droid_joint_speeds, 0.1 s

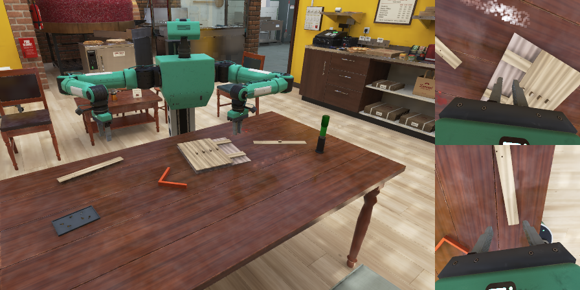R joints 89 88 -84 116 -88 95 -87, 442 -498 166, 0 0 -100, -91 -41 0, 66. L joints 87 40 -87 112 89 -92 93, 529 149 132, 0 0 -100, 38 -92 0, 22. Torso joints 542. Base. Camera 1794 -426 747, -84 31 -45, 34 94 1

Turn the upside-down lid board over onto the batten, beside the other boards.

[-0.28, 0.09, -0.16, -0.22, -0.14, -0.41, -0.28, 0.42, 0.00, 0.00, 0.00, 0.00, 0.00, 0.00, 0.00, 0.80, 0.000, 0.000, 0.000, 0.00]
